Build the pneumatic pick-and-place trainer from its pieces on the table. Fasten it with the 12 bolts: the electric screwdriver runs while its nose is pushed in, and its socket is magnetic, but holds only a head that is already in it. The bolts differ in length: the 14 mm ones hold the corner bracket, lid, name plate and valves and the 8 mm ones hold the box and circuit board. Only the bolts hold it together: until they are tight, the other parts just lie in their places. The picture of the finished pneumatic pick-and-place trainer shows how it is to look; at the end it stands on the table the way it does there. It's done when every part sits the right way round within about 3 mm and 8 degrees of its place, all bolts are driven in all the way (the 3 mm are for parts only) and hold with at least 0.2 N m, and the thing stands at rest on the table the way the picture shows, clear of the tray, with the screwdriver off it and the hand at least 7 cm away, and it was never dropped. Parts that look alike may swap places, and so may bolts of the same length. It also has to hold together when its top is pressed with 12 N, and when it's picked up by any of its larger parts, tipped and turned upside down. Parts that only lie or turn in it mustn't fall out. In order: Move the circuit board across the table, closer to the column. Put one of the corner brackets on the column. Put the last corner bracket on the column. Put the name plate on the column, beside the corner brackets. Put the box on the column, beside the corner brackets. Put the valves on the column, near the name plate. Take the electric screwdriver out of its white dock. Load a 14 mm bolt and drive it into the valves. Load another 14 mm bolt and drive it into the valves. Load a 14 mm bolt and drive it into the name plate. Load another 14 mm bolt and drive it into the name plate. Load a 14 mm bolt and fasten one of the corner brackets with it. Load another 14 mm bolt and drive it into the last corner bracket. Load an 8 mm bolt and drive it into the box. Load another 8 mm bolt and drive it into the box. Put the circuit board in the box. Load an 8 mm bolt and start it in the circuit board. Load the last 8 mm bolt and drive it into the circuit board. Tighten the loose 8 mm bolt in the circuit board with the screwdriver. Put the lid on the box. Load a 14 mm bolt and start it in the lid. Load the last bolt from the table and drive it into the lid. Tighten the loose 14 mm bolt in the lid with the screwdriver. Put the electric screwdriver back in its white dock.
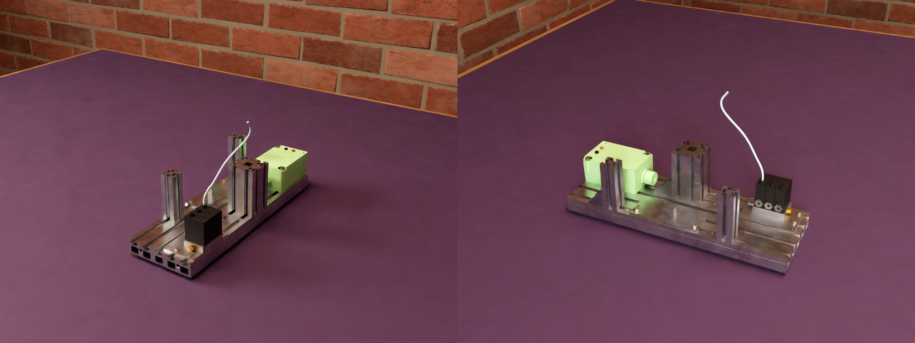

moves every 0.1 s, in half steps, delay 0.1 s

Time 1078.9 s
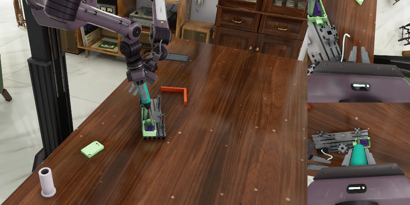C532 R494674535529595489506487401036e428571498 L478690567446574459416457533012e503597660

R497498503
hold
R497498503
R498498501
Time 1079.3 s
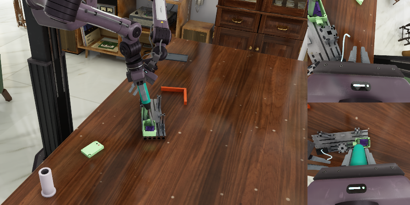C532 R494675535529595489506487401036e428571498 L478690567446574459416457533012e503597660

R498498501
hold
hold
hold
